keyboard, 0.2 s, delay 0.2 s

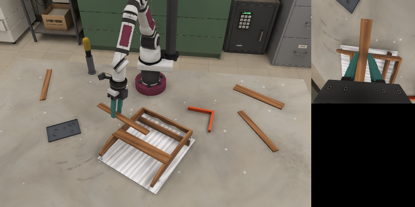R -171 850 836, -14 99 -9, 56 15 81, 28. Camera 997, 0 69 72, 100 0 0

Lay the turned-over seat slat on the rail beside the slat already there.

> d39 f8 s22 k2 q1 x28
